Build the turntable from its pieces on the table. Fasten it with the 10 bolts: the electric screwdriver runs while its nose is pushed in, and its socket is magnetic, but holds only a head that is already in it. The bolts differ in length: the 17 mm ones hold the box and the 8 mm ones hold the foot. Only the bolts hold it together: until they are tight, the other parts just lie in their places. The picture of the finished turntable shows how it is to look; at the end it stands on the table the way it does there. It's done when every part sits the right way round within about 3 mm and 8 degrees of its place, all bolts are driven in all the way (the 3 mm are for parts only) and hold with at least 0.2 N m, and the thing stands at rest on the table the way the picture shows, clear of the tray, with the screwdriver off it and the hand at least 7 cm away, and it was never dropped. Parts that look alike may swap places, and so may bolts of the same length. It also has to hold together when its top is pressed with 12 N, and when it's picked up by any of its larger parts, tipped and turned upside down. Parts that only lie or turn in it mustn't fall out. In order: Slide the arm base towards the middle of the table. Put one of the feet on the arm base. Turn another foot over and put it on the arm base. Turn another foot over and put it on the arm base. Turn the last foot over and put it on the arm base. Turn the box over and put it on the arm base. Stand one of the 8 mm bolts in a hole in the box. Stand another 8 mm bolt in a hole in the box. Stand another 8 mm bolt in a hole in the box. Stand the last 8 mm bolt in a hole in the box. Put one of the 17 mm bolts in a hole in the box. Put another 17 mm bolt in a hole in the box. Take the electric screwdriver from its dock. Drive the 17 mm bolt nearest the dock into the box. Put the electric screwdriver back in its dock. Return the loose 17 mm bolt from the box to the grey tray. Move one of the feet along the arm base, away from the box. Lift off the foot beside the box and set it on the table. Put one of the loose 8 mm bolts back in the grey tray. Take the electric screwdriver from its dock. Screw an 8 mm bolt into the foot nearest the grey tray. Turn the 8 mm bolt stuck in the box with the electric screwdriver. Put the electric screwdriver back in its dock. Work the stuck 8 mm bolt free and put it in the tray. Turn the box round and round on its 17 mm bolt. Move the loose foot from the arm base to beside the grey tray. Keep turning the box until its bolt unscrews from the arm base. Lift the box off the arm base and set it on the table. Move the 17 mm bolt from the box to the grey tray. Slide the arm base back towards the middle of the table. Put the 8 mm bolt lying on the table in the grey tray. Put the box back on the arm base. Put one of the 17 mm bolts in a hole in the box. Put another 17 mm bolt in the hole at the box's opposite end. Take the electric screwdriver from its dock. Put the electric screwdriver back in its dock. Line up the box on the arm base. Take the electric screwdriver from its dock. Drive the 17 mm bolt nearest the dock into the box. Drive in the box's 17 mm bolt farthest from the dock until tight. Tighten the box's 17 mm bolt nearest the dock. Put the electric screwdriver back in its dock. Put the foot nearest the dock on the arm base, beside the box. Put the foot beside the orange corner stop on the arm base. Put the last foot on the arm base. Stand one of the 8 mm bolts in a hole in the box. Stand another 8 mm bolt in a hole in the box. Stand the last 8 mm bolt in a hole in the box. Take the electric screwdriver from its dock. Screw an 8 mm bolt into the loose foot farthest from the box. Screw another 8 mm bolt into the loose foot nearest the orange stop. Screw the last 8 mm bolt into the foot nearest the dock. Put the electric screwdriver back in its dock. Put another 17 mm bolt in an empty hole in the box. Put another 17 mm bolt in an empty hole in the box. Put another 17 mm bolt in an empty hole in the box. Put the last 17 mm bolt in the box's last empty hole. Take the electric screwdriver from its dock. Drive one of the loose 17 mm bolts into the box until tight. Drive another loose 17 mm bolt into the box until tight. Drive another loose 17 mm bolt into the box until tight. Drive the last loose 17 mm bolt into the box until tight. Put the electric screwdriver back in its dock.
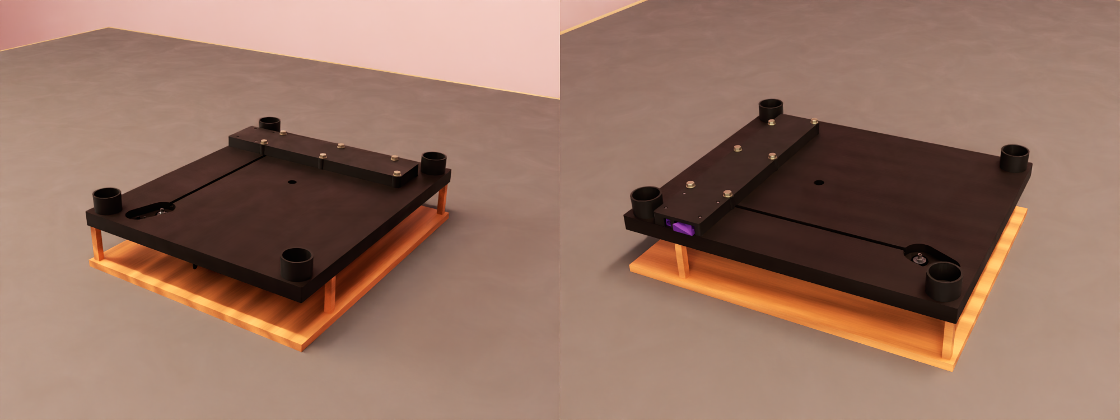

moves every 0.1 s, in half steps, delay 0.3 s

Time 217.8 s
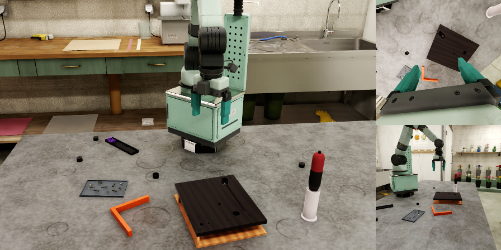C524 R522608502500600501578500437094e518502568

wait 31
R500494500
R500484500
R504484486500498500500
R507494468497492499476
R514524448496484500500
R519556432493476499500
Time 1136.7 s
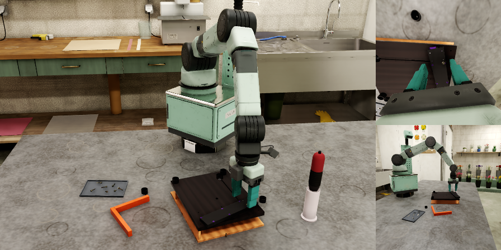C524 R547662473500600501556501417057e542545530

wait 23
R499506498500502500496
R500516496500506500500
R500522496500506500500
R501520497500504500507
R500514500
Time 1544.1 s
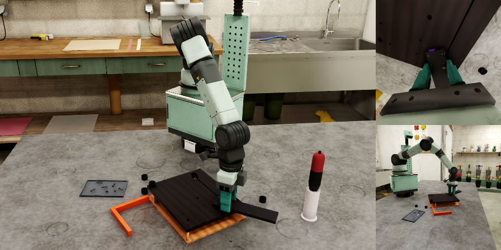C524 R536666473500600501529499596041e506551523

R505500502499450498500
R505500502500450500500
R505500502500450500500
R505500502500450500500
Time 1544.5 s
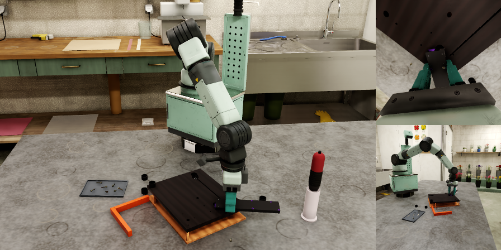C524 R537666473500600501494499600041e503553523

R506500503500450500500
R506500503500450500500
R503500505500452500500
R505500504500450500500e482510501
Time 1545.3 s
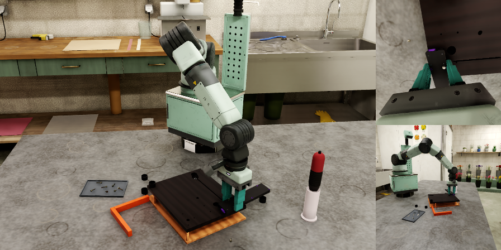C524 R539666474500600501430499571041e499556522

R503500505500450500500
R501500506500450500500
R501500506500450500500
R501498506500452500500
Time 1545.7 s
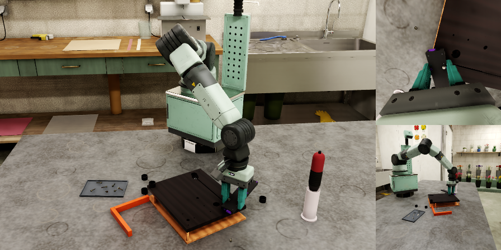C524 R540666475500600501411499545041e496558522

R498498505500450500500
R498500505500450500500
R498500505500452500500
R498500505500458500500
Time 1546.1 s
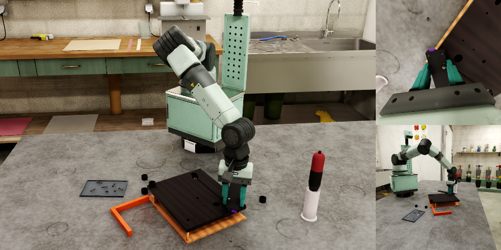C524 R540666476499600500401499511041e494558523

R500500504502464499500
R499500503502474499500
R498500501500484500500
R498500501500492500500
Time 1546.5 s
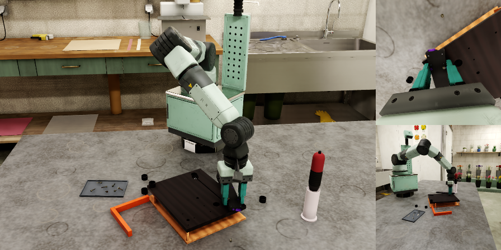C524 R540666477500600501403500477041e492560523

hold
hold
hold
hold
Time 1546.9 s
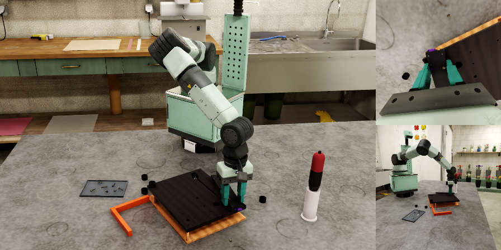C524 R539666477500600501404500472041e491560523

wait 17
R500500500500500500515
hold
hold
hold
hold
hold
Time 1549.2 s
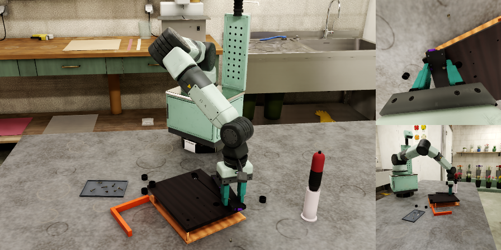C524 R539666477500600501404500472053e491560523

R500496500
R500488500e493496504
R500482500
R497480499
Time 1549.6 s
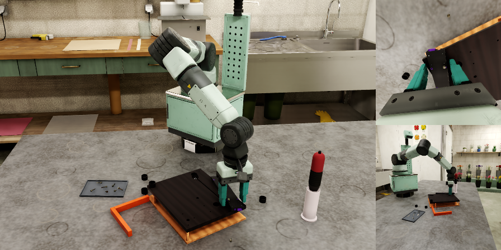C524 R539666477500600501404500472056e491560523

R497482499500504500500
R499490498500520500500
R500498500500540500500
R500500500500564500500
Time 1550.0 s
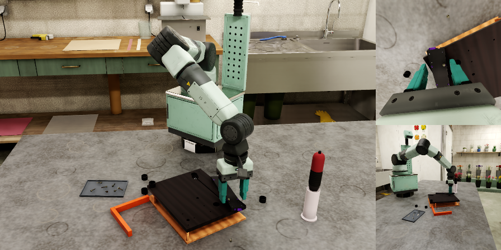C524 R539663477500600501404500472056e490558524

R500500500500584500500
R502500499500598500500
R500500500500604500500e522482502
R500498500500606500500
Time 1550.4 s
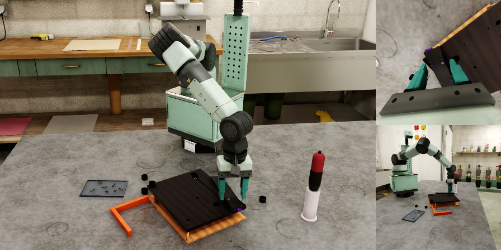C524 R539662477500600501400500506056e493555524

R498500501500608500500
R502500499500608500500
R500500500501608502500
R500500500501608502500
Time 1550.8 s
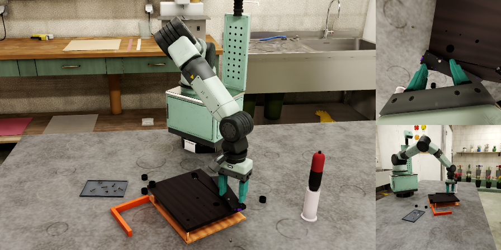C524 R539662477500600501430500572056e498551525

R500500500500608500500
R500500500500606500500
R500500500500608500500
R500500500500608500500
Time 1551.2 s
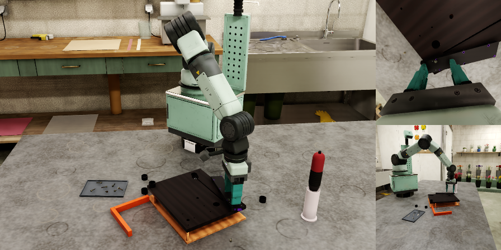C524 R539662477500600501500499600056e505547525

R500498500500608500500
R500500500500608500500
R500500500500606500500e530492504
R500500500500606500500
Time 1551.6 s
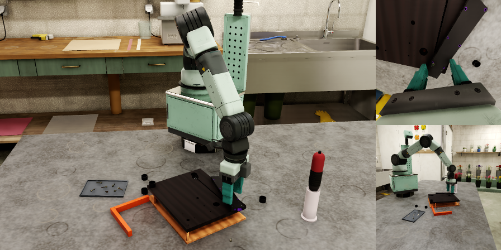C524 R539662477500600501570500571056e513543526

R500500500500608500500
R500500500500608500500
R500500500500606500500
R500500500500606500500
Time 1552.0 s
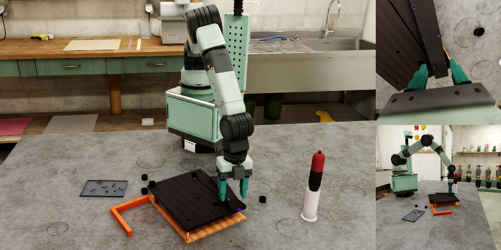C524 R539662477500600501600500504056e520542527

R502500499500606500500
R500500500500608500500
R500498500500608500500
R500498500500606500500
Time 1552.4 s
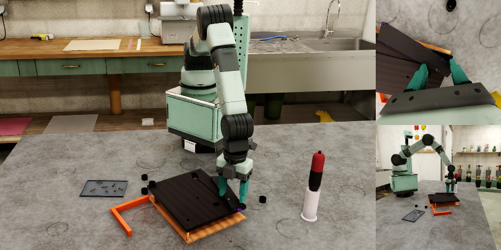C524 R539662477500600501568501426056e528541528

R501500502500608500500
R501502502500606500500
R500500500500606500500
R500500500500608500500
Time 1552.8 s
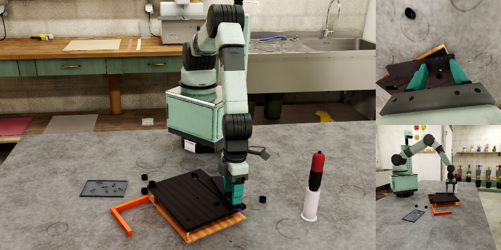C524 R539662477500600501507501400056e536541530

R500500500500604500500
R500502500500598500500
R500500500500584500500
R500500500500562500500
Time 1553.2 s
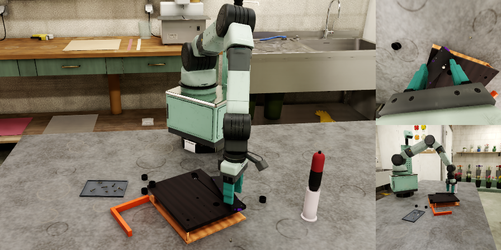C524 R539662477500600501436501423056e544542532

R500500500500540500500
R500500500501518502500
hold
R500500500500500500500
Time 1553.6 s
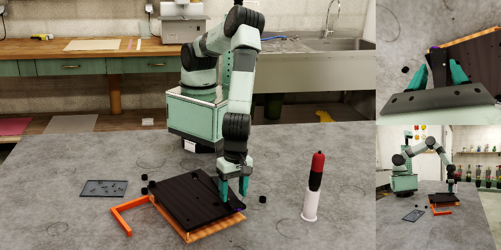C524 R539662477501600501405501468056e549544533

hold
hold
hold
hold
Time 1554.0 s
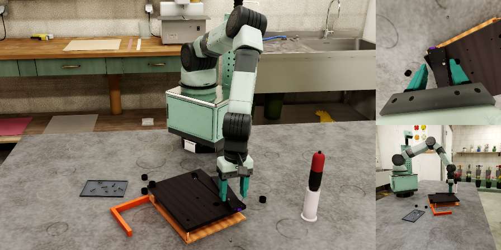C524 R539662477500600501404501472056e549544533

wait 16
R498504501500500500497
R498512501
R498518501500502500507
R499518498
R499514498
R500510500
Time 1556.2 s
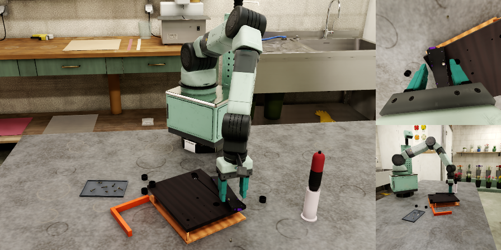C524 R539663478500600501404501472056e549546532

R500506500
R500504500
hold
hold
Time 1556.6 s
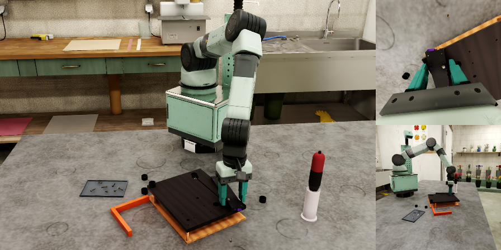C524 R539666477500600501404501473053e549547531

R500500500500500500460
R500498500500500500460
R500498500500500500460
hold
R498502501500500500490
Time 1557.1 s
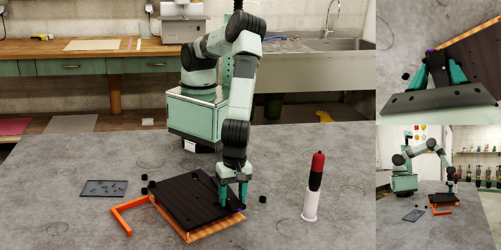C524 R539666477500600501404501473044e549547531

R500502500500500500490
R498502501500500500490
hold
hold
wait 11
